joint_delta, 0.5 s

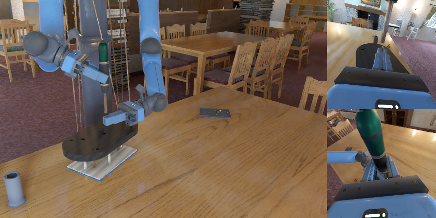R joints 14 16 101 63 -92 119, 588 -139 305, 39 82 -43, 90 -43 0, 30. L joints -17 24 45 98 -59 68, 582 -134 149, 26 -96 -6, -97 -26 1, 2. Torso joints 724. Base. Camera 1478 -372 573, -83 41 -38, 43 90 3

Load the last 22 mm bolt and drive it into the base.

R502495500501501495470 L500500499501500498499 B500500500
